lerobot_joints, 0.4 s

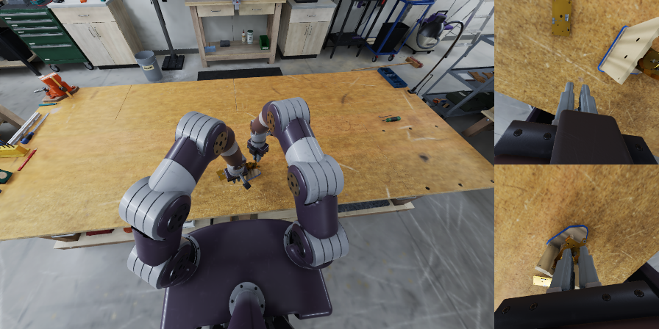R joints -10 42 23 79 0 37 -124, 500 -110 136, -2 -1 -100, -71 -70 2, 13. L joints -32 29 36 96 -28 15 76, 398 10 114, 15 5 -99, 30 -95 0, 12. Torso joints 744. Base. Camera 13 -8 846, 54 -5 -84, -10 -99 0
{"right_j1.pos": -10.4, "right_j2.pos": 41.7, "right_j3.pos": 23.4, "right_j4.pos": 79.4, "right_j5.pos": -0.4, "right_j6.pos": 36.5, "right_j7.pos": -123.5, "right_grip.pos": 14, "left_j1.pos": -32.0, "left_j2.pos": 29.5, "left_j3.pos": 35.6, "left_j4.pos": 95.9, "left_j5.pos": -27.9, "left_j6.pos": 14.6, "left_j7.pos": 76.1, "left_grip.pos": 13, "t1.pos": 743.5, "forward.pos": 0.0, "left.pos": 0.0, "turn_left.pos": 0.0}

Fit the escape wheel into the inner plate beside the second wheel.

{"right_j1.pos": -10.4, "right_j2.pos": 37.2, "right_j3.pos": 27.0, "right_j4.pos": 85.2, "right_j5.pos": -1.3, "right_j6.pos": 28.9, "right_j7.pos": -112.3, "right_grip.pos": 0, "left_j1.pos": -32.0, "left_j2.pos": 29.6, "left_j3.pos": 35.6, "left_j4.pos": 95.9, "left_j5.pos": -27.9, "left_j6.pos": 14.7, "left_j7.pos": 76.0, "left_grip.pos": 13, "t1.pos": 743.5, "forward.pos": 0.1, "left.pos": -0.1, "turn_left.pos": 0.0}
